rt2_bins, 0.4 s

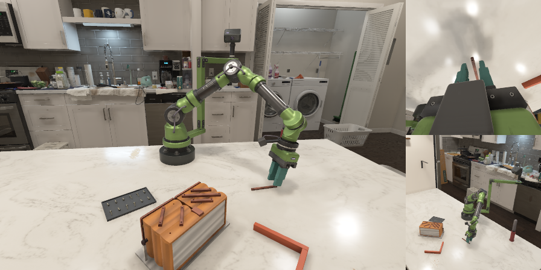R 454 44 33, -13 -15 -98, 77 -64 0, 28. Camera 634 -599 417, -59 74 -33, 78 62 0

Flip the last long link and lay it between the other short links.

0 131 131 129 155 105 127 180
